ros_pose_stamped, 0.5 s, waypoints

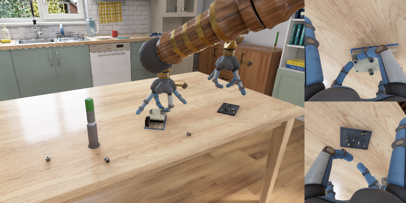R 570 -390 129, 0 0 -100, 38 92 0, 24, tips 0 -22 163, 144 0 159, 0 22 163, -144 0 160. L 743 -74 36, 0 0 -100, -97 26 0, 24, tips 0 22 163, 144 0 160, 0 -22 163, -146 0 157. Base. Camera 19 726 524, 66 -65 -38, -70 -71 0
right_pose: {position: {x: 0.5703, y: -0.3901, z: 0.1289}, orientation: {x: -0.195, y: -0.981, z: 0.000, w: 0.001}}
right_gripper: {position: 0.0238}
right_thumb: {thumb_x: 0.0000, thumb_y: -0.0219, thumb_z: 0.1632}
right_index: {index_x: 0.1440, index_y: -0.0001, index_z: 0.1594}
right_middle: {middle_x: 0.0000, middle_y: 0.0215, middle_z: 0.1631}
right_ring: {ring_x: -0.1436, ring_y: -0.0001, ring_z: 0.1597}
left_pose: {position: {x: 0.7428, y: -0.0735, z: 0.0360}, orientation: {x: -0.609, y: 0.793, z: 0.001, w: 0.001}}
left_gripper: {position: 0.0240}
left_thumb: {thumb_x: 0.0000, thumb_y: 0.0218, thumb_z: 0.1628}
left_index: {index_x: 0.1439, index_y: 0.0001, index_z: 0.1595}
left_middle: {middle_x: 0.0000, middle_y: -0.0219, middle_z: 0.1628}
left_ring: {ring_x: -0.1463, ring_y: 0.0000, ring_z: 0.1572}
base: {forward: 0.0000, left: 0.0000, turn_left: 0.000}

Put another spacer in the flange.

right_pose: {position: {x: 0.5703, y: -0.3902, z: 0.1288}, orientation: {x: -0.195, y: -0.981, z: 0.000, w: 0.001}}
right_gripper: {position: 0.0234}
right_thumb: {thumb_x: 0.0000, thumb_y: -0.0211, thumb_z: 0.1634}
right_index: {index_x: 0.1459, index_y: -0.0001, index_z: 0.1577}
right_middle: {middle_x: 0.0000, middle_y: 0.0216, middle_z: 0.1633}
right_ring: {ring_x: -0.1464, ring_y: 0.0000, ring_z: 0.1571}
left_pose: {position: {x: 0.7429, y: -0.0737, z: 0.0702}, orientation: {x: -0.609, y: 0.793, z: 0.001, w: 0.001}}
left_gripper: {position: 0.0242}
left_thumb: {thumb_x: 0.0000, thumb_y: 0.0219, thumb_z: 0.1628}
left_index: {index_x: 0.1466, index_y: 0.0001, index_z: 0.1569}
left_middle: {middle_x: 0.0000, middle_y: -0.0220, middle_z: 0.1628}
left_ring: {ring_x: -0.1461, ring_y: 0.0000, ring_z: 0.1576}
base: {forward: -0.0001, left: 0.0000, turn_left: 0.000}
